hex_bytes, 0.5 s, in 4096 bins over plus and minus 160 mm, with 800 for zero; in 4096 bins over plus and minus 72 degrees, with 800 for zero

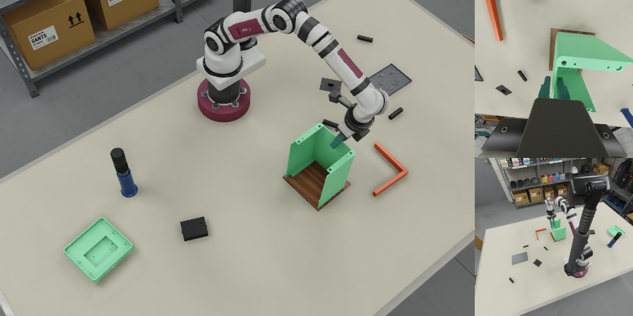R 278 1213 834, -17 97 20, -76 0 -65, 13. Camera 2135, 0 84 54, 100 0 0

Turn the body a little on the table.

7DC7F97A0800800800FEE
